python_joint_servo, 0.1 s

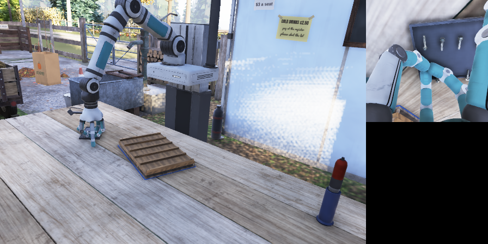R joints 1 54 99 -1 27 -168, 590 -10 768, 0 0 -100, -98 22 0, 0, tips 0 -7 133, 107 -34 134, 6 5 135, -6 5 134, -103 -34 137. Torso joints 716. Base. Camera 1206 1059 1293, -72 -60 -34, -65 75 5
arm.servo_j([0.019, 0.934, 1.728, -0.009, 0.478, -2.937])
arm.gripper.move(0.000)
arm.move_thumb(0.000, -0.007, 0.133)
arm.move_index(0.107, -0.034, 0.134)
arm.move_middle(0.006, 0.005, 0.135)
arm.move_ring(-0.006, 0.005, 0.134)
arm.move_little(-0.103, -0.034, 0.137)
torso.move(0.716)
base.move(0.000, 0.000, 0.000)

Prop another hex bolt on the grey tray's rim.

arm.servo_j([0.037, 0.931, 1.738, -0.009, 0.471, -2.955])
arm.move_thumb(0.000, -0.004, 0.131)
arm.move_index(0.108, -0.035, 0.134)
arm.move_middle(0.003, 0.002, 0.132)
arm.move_ring(-0.003, 0.003, 0.131)
arm.move_little(-0.102, -0.033, 0.137)
